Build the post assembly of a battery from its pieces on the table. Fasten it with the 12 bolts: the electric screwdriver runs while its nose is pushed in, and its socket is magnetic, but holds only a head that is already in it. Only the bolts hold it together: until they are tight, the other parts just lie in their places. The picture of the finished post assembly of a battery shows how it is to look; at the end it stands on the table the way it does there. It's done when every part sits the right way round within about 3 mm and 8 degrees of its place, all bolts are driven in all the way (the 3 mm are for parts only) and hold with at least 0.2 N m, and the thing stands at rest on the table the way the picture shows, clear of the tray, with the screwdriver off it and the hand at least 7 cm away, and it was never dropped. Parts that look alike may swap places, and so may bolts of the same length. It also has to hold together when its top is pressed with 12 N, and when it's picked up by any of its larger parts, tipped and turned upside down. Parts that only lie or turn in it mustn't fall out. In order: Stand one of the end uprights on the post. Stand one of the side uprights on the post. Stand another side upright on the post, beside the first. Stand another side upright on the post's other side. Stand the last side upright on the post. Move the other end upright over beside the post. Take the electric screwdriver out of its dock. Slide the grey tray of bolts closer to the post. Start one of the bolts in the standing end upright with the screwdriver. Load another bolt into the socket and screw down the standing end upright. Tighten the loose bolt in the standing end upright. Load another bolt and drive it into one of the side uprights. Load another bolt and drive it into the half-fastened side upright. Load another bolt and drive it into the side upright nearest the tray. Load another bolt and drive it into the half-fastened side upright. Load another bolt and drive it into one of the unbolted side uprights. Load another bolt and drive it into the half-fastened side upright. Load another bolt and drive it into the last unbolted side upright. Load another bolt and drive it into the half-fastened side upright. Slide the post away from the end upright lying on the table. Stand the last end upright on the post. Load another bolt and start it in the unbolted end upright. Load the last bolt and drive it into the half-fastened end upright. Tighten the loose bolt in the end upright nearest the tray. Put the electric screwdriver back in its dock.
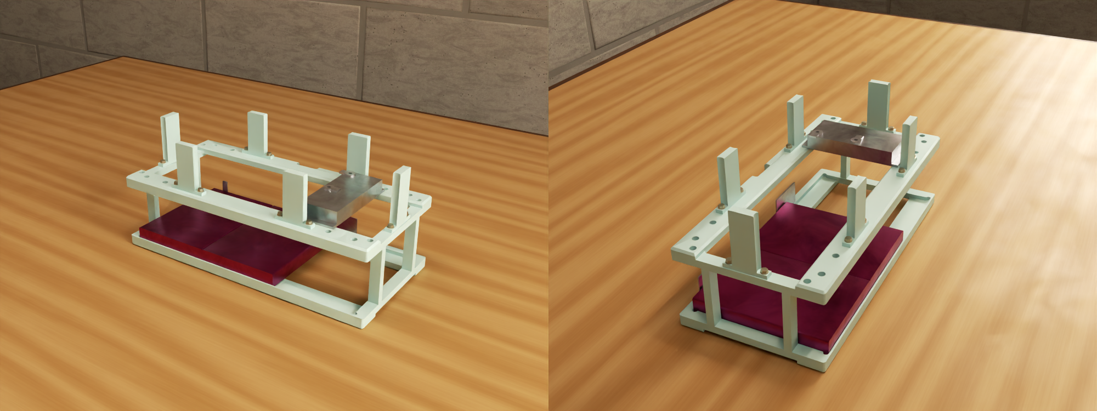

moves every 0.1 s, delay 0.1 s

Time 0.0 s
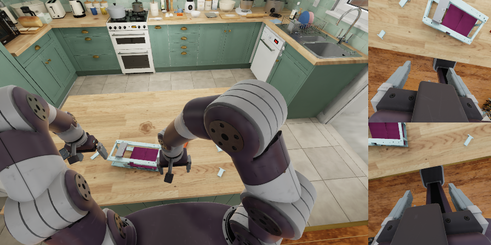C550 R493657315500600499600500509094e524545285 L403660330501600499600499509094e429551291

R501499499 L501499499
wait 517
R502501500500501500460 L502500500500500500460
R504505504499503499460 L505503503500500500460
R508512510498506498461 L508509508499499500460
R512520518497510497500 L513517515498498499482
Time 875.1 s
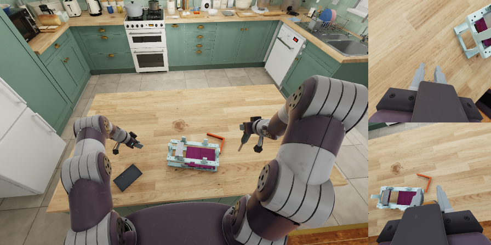C550 R577655370495577564600500508035e564551299 L430715380533591526575492434027e426606326

L467512493497461505500
L473512483495460504497
L480513474494460503500
L486513469494459502497
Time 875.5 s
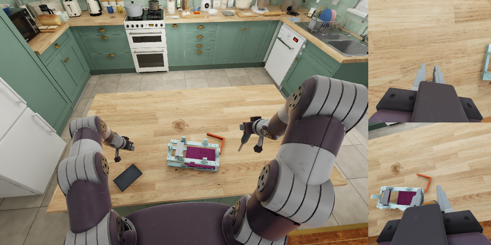C550 R577655370495577564600500508035e564551299 L417720375509594533599495486021e424605325

L489513467495459502500
L489512467496459503497
L488511468497459503500
L489511468498459504497
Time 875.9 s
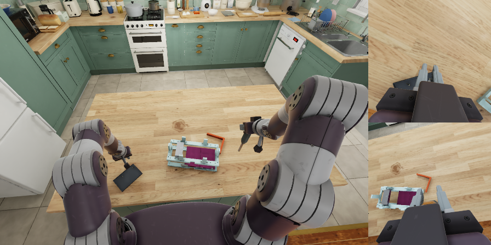C550 R577655370495577564600500508035e564551299 L411726360486596524585499553015e428607320

L490510469499459505500e511510495
L490509471500459505497
L490509472501459506500
L491509473502460507500
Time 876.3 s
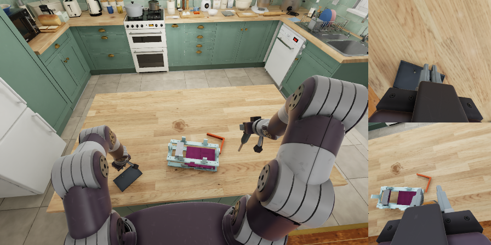C550 R577655370495577564600500508035e564552299 L407730350470595512546503589008e431610319

L492508475502462507500
L493507477503466506500
L495505483502475505500
L497503490501485504503
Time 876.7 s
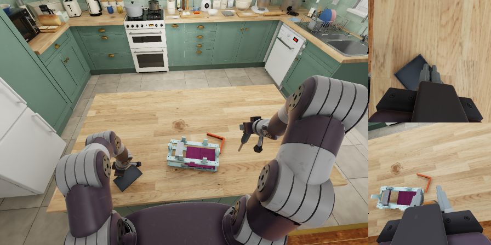C550 R577655370495577564600500508035e564551299 L404734340459591497494501600008e434616317

L499501495500493502503
L500500497500498500497
hold
hold
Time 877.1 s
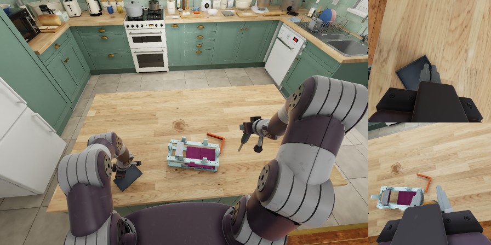C550 R577655370495577564600500508035e564552299 L404735338458590493485501599007e435618318

hold
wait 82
R500498498500500500490
L500501499
L500502499
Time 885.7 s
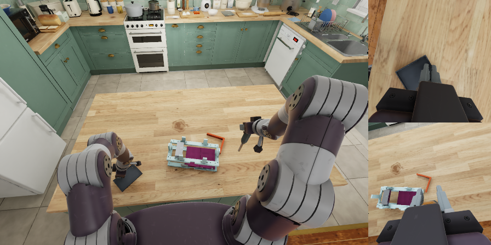C550 R577655370495577564600500508035e564551299 L404735338458590493485501599007e435618317

L500502499501500501500
L500503499
L500503499
L500503499
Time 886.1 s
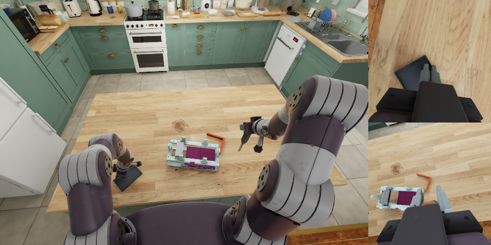C550 R577655370495577564600500508035e564551299 L404736338457590494485500599007e435619317

hold
L500501499
L500501499
hold
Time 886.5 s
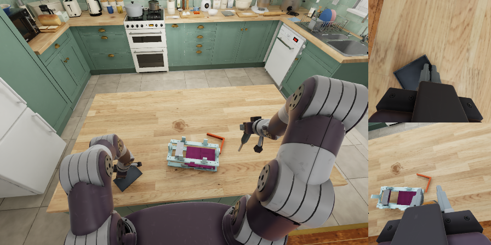C550 R577655370495577564600500508035e564551299 L404737338457590493485500599007e435620317

L500500499
L500501499
hold
L500501499
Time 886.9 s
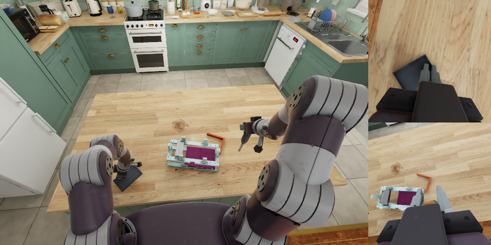C550 R577655370495577564600500508035e564551299 L404738338457590494485500599007e435621317

L500499499
hold
hold
hold
hold
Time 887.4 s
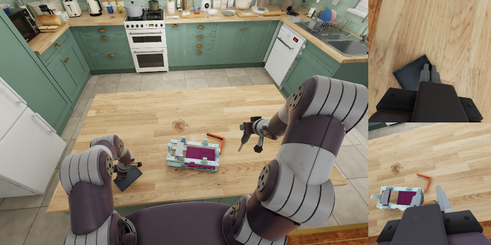C550 R577655370495577564600500508035e564551299 L404738338457590494485500599007e435621317

hold
hold
L499500499
L499500499500500500493
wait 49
R497498498500499500500 L500497499
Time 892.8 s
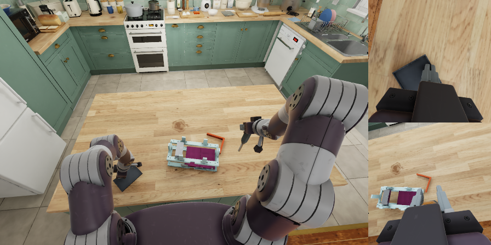C550 R577655370495577564600500508035e564551299 L404738338457590493485500599002e435621317

R490498498500497501500 L500491499
R479498498500494502500 L506485499500501497500
R466498498501489503500 L521482498501502491500
R457498497502486504500 L535483496501503486500
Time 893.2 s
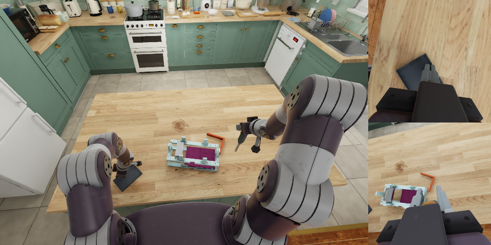C550 R570655370489576564599502514035e563551299 L406733338460591494486500599002e435617317

R451498495501485505500 L546487495502503482500
R450498494501485506500 L549493495502503480500
R453498492501487507500 L548498496502503479500
R458498490501489507500 L545500496502502480500
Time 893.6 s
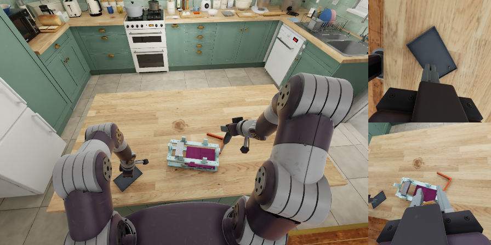C550 R550654369470574561593509535035e559551301 L425729337484599498491500600002e438606319

R465498490501490505500 L538501496502500483500
R471498491501492504500 L533501496502500486500
R474498492500493505500 L532501494502500486500
R472497490500493506500 L534502494501500485500
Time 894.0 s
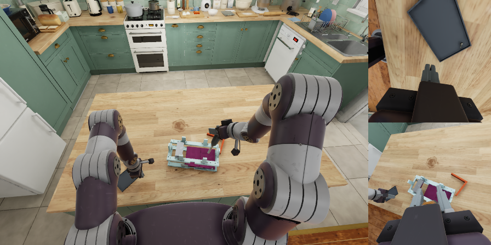C550 R536654365457570557587515546035e555551302 L441729336507600501492499600002e438602330

R467497489501492506500 L539505494501499483500
R462497488502491507500 L537506494501499483500
R461497489502492508500 L526504496500499487500
R464499489501493508500 L515501497500500492500
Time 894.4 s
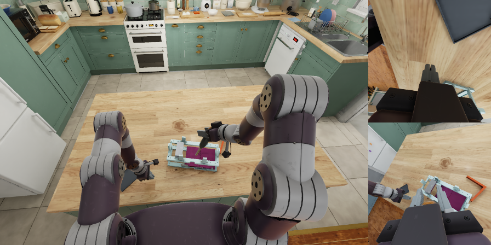C550 R519653361443563552579523557035e550553304 L457732335530595503490500600002e439607332

R466500489500493508500 L507500498
R471504489500495508500
R476511489498497508500
R481516489497499507500
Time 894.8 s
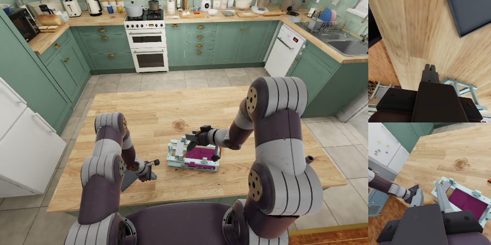C550 R507655357434557548572531562035e547556307 L459732335533594503491500600002e440608332

R483520489496500507500
R482523489496500507500
R481526488496501507500
R479530487497502506500
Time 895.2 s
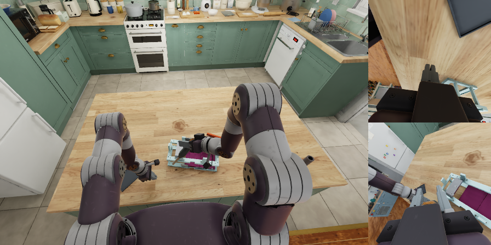C550 R499665353428552545568542561035e543565315 L459732335533594503491500600002e439608332

R477534486498503506500
R477535486499503505500
R478534487500503503500
R482529489501503502500
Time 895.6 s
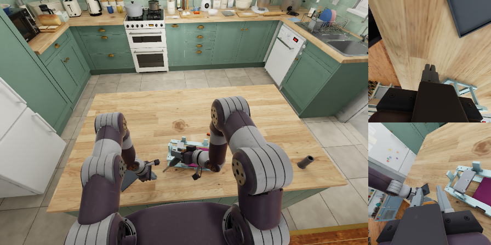C550 R489680348425547547567548557035e533582323 L459732335533594503491500600002e440608332

R488519493
R494509497
R498503498
hold
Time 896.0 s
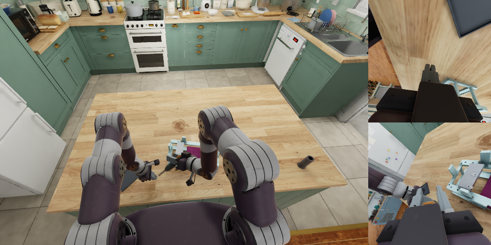C550 R484688346426546549567548556035e525593324 L459732335533594503491500600002e440608332

hold
hold
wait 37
R500500499
R498501499
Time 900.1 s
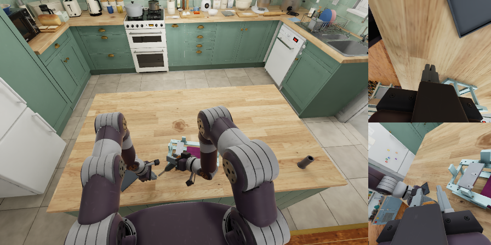C550 R484688346426546549567548556035e525593324 L459732335533594503491500600002e440608332

R497503498
R496504498
R496504499
R496503499
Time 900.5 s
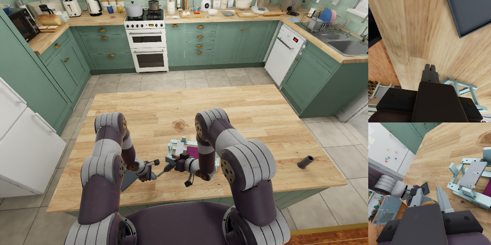C550 R482690346426546549567548556035e523595324 L459732335533594503491500600002e440608332

R497503498 L500498499
R498501498
R500500499 L501499499
R500500499
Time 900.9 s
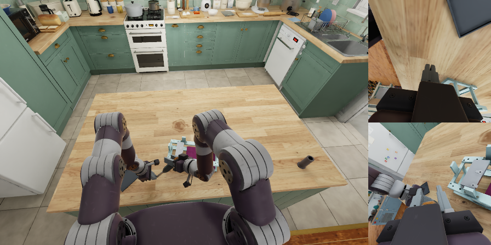C550 R481691346426546549567548556035e521597324 L459732335533594503491500600002e440608332

hold
hold
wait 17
R500500499
R499501499
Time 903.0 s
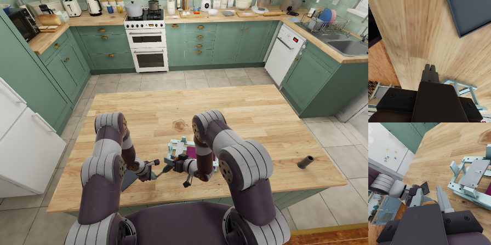C550 R481692346426546549567548556035e521597324 L459732335533594503491500600002e440608332

R498502498
R498503498
R498503498
R498502499
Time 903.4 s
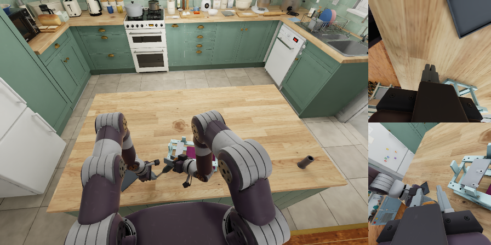C550 R480693346426546550568548556035e520598324 L459732335532595503491500600001e440608332

R498501499
hold
R499499498
R500496499 L501499499
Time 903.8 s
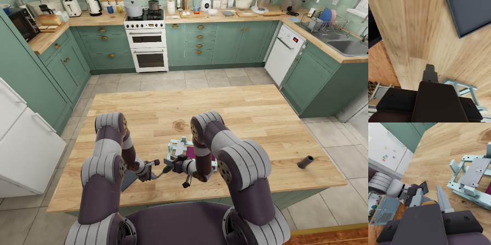C550 R480693346427547549568547556035e520598323 L459732335532595503491500600000e440608332

R501495500
R501499499500500500500 L501499499500500500500
hold
hold
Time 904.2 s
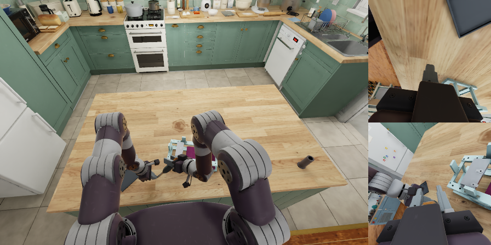C550 R480693345427547549568547556035e520598324 L459732335532595503491500600000e440608332

hold
hold
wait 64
L500499499500500500514
L500499499500500500508
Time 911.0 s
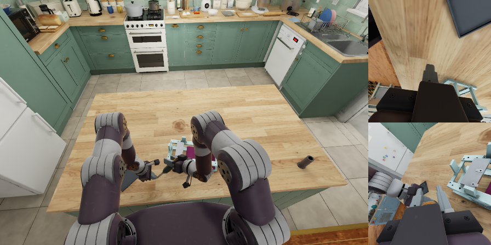C550 R480693345427547549568547556035e520598323 L459732335533595503491500600000e440608332

hold
hold
hold
R503494499
R507488499500499500500
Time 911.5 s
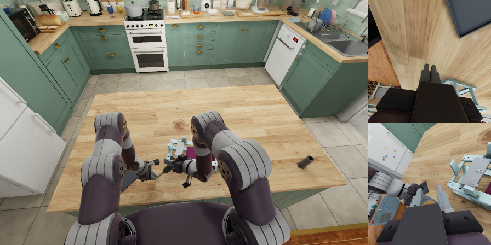C550 R480693345427547549568547556035e520598323 L459732335533594503491501600006e440608332

R510479501502494501500 L501499498
R512469504505487502500
R512462506508479501500 L500498499502504501500
R512460508512474500500 L499497499504510501500
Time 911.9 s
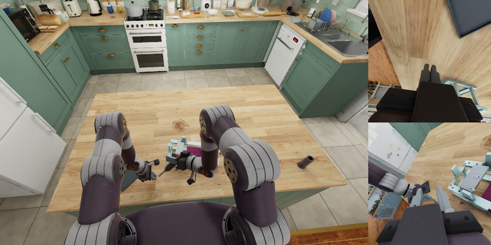C550 R484685346422545543562546564035e529591325 L459732335533594503491501600006e440608332

R512463509514475498500 L498496498507521501500
R511465508514479496500 L495496497510531501500
R509470506512484495500 L494495497512538501500
R508474506511487495500 L493494497513541501500
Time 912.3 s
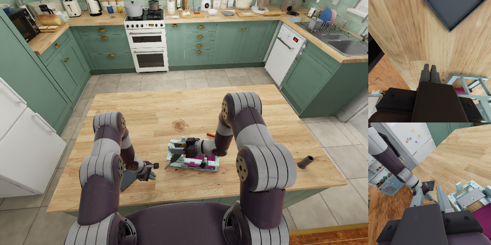C550 R488669350412542521536531588035e541577324 L457731334532595502521491597006e438607331

R508476506510490495500 L493493496513543501500
R508477506509492495500 L494493496513544501500
R507479506507493495500 L494493497514543501500
R507480506507494495500 L493494496514543501500
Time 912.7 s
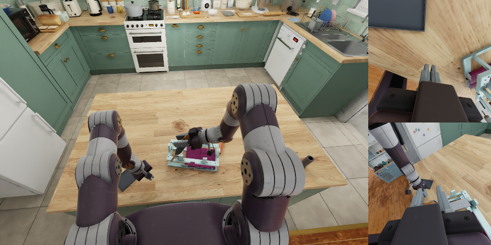C550 R492659353413547514523515596035e544568319 L454728334532595501574475562006e436604331

R505483509507496494500 L493494496513543500500
R503486511506497494500 L493494496513543500500
R500491515505498494500 L493493497514543500500
R497495520504499493500 L493493497514543500500
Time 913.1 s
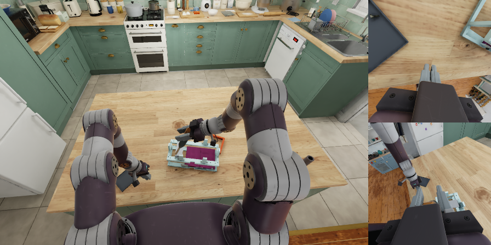C550 R494653357416554512517504599035e545562315 L451726333531595499595469499006e433602329

R495498524504499493500 L493494496513543500500
R494499524504499493500 L493494497513543500500
R494499526503501493500 L493493498514543500500
R493499527503503494500 L494493497514543500500
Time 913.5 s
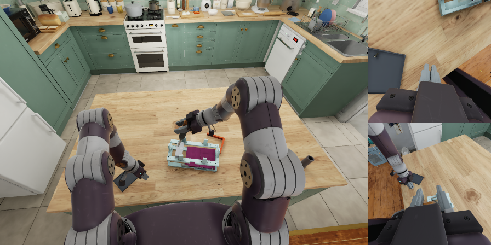C550 R492652367422561513514497599035e542562317 L448723332531595498572475436006e431599328

R491501528502506494500 L493493496514544499500
R487504527500509493500 L493492496514544499500
R482507523498511494500 L493492496514543500500
R477511518496512495500 L493493497514543500500
